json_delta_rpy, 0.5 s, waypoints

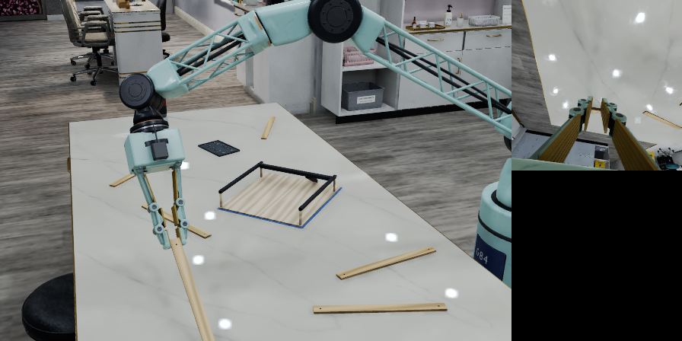R 990 6 150, -7 55 -83, -99 -13 0, 22. Base. Camera 1134 1190 786, -25 -89 -38, -96 28 -1

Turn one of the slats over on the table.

{"arm": {"position": {"x": 3.2, "y": -21.9, "z": -65.7}, "rotation": {"roll": -22.5, "pitch": -3.2, "yaw": 0.8}, "grip": 0.08}}
